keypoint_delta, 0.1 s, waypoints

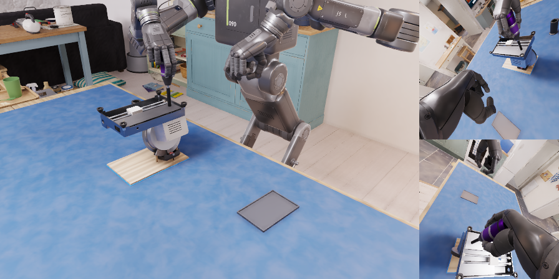R -128 318 998, 5 100 1, 42 -2 -91, 28, tips 13 28 124, 24 70 125, 5 71 125, -10 43 56, -22 41 51. L 90 299 845, 0 100 0, 99 0 17, 3, tips 18 -33 106, 18 -60 108, 7 -43 74, -10 -40 66, -22 -39 59. Base. Camera 621, 0 49 87, 100 0 0

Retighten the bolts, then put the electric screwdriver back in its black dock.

R499483499506500489494501515t504533487i498485496m500482493r500500500l500500501 L499501500495499497504499499t500500500i500501500m499500500r500500499l500500500 B500500500
